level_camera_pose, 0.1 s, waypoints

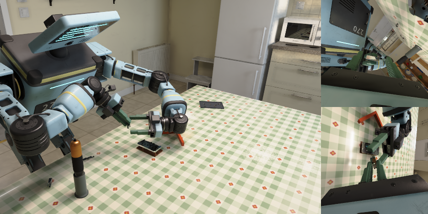R -130 514 974, 66 75 6, 74 -64 -18, 13. L -105 533 984, -98 -4 -18, 15 43 -89, 66. Base. Camera 1429, 1 41 91, 100 -3 0
R467629493566575506574436482013 L474633496402496482515543411066 B500500500

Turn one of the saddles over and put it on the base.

R467628493566575506575436483009 L471633496402496481515543411066
